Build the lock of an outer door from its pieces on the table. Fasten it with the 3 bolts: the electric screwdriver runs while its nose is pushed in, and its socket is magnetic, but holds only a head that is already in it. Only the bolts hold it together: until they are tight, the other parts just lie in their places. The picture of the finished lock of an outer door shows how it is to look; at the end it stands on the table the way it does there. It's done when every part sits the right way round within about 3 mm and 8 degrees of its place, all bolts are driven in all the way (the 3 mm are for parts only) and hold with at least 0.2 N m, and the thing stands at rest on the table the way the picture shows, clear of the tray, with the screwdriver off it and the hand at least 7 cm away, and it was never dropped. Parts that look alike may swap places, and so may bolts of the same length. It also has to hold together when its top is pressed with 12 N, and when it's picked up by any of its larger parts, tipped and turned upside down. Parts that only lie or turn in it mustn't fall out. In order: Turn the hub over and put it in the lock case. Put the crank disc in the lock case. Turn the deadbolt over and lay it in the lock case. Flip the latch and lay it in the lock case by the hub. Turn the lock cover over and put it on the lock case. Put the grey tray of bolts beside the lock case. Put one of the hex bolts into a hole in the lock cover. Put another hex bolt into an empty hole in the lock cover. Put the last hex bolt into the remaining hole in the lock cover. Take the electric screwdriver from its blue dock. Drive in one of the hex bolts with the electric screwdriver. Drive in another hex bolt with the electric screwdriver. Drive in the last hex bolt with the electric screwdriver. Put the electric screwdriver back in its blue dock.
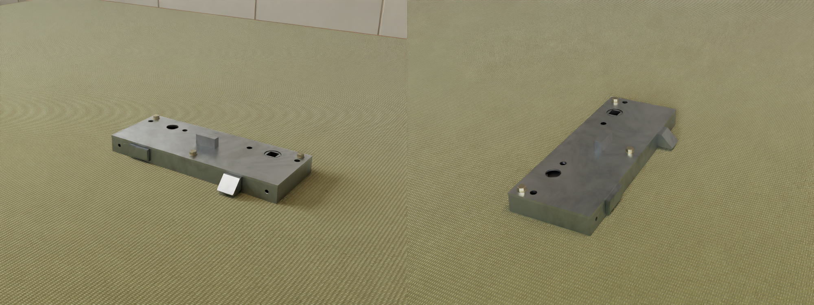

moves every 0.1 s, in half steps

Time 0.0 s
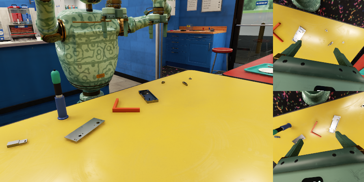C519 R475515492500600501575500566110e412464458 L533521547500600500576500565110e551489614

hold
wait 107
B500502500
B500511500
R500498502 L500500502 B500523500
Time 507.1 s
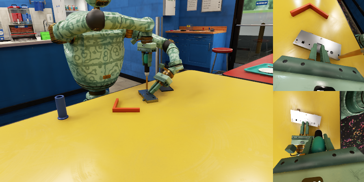C519 R514558522499600501434499575034e456494482 L518593503429561466457501590012e557540592

R500508498
hold
hold
hold
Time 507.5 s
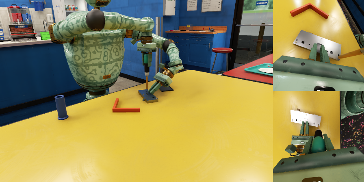C519 R514558522499600501434499575034e456494482 L518593503429561466457501590012e557540592

hold
hold
hold
hold
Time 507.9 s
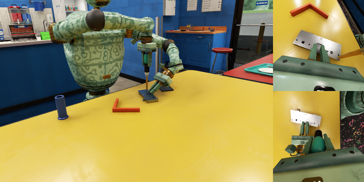C519 R514558522499600501434499575034e456494482 L518593503429561466457501590012e557540592

hold
hold
hold
hold
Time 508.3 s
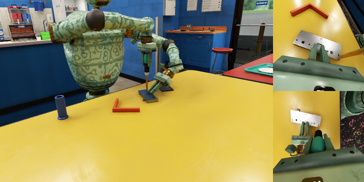C519 R514558522499600501434499575034e456494482 L518593503429561466457501590012e557540592

hold
hold
hold
hold
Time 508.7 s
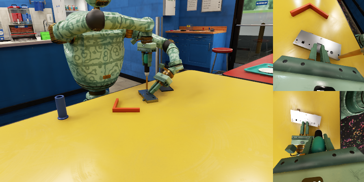C519 R514558522499600501434499575034e456494482 L518593503429561466457501590012e557540592

R500506498
hold
R500508500
hold
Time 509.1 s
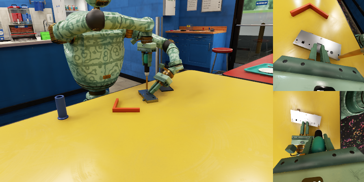C519 R514558522499600501434499575034e456494482 L518593503429561466457501590012e557540592

hold
hold
R500508498
hold
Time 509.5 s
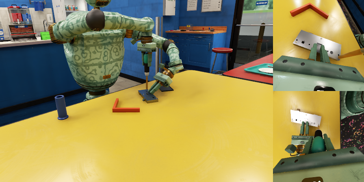C519 R514558523499600501434499575034e456494482 L518593503429561466457501590012e557540592

hold
hold
hold
hold
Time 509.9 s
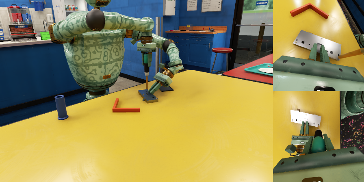C519 R514558522499600501434499575034e456494482 L518593503429561466457501590012e557540592

hold
hold
hold
hold
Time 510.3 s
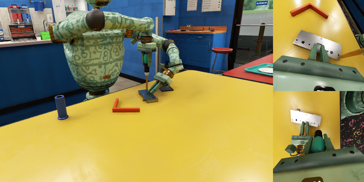C519 R514558522499600501434499575034e456494482 L518593503429561466457501590012e557540592

hold
hold
hold
hold
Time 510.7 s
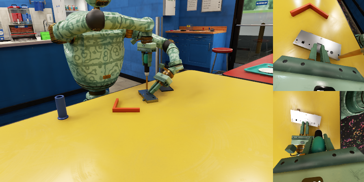C519 R514558522499600501434499575034e456494482 L518593503429561466457501590012e557540592

hold
hold
hold
hold
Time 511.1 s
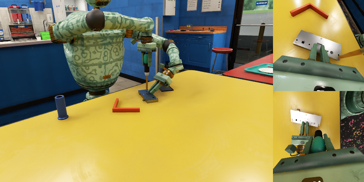C519 R514558522499600501434499575034e456494482 L518593503429561466457501590012e557540592

hold
hold
hold
hold
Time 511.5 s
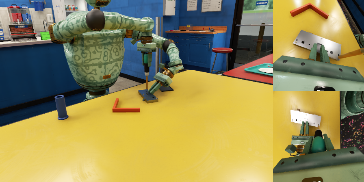C519 R514558522499600501434499575034e456494482 L518593503429561466457501590012e557540592

hold
Re502494502
hold
hold
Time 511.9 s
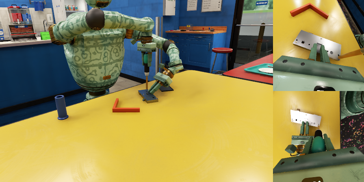C519 R514558522499600501434499575034e456493482 L518593503429561466457501590012e558541593

hold
L500502500
R500508498
L500504500
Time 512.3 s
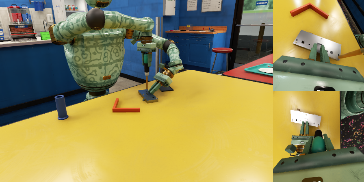C519 R514558522499600501434499575034e456493482 L518593503429562466457501590012e558541592

hold
hold
hold
hold
